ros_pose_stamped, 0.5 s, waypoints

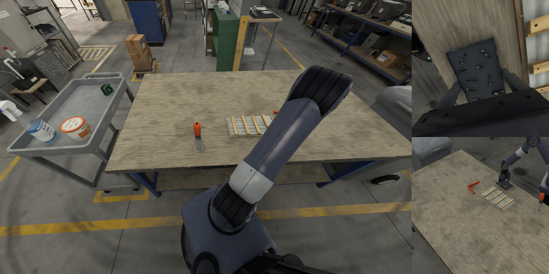R 233 -432 19, 0 1 -100, 93 -38 0, 96. Base. Camera 8 120 688, 55 -25 -80, -42 -91 0
pose: {position: {x: 0.2329, y: -0.4317, z: 0.0189}, orientation: {x: -0.830, y: -0.558, z: -0.002, w: 0.003}}
gripper: {position: 0.0958}
base: {forward: 0.0000, left: 0.0000, turn_left: 0.000}

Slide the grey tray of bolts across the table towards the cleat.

pose: {position: {x: 0.1912, y: -0.5538, z: 0.0228}, orientation: {x: -0.806, y: -0.592, z: -0.002, w: 0.000}}
gripper: {position: 0.0798}
base: {forward: 0.0001, left: 0.0001, turn_left: 0.000}
